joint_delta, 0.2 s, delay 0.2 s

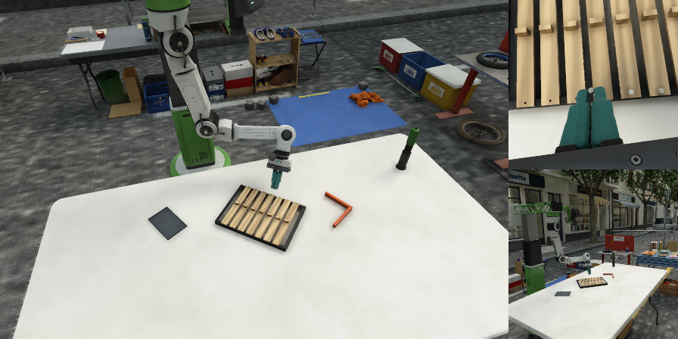R joints -100 4 24 83 -33 -99 -70, 569 294 77, 45 -33 -83, -59 -81 0, 6. Torso joints 610. Base. Camera 1449 8 1032, -71 16 -68, 24 97 -3

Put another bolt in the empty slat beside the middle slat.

R532593492319422538575494
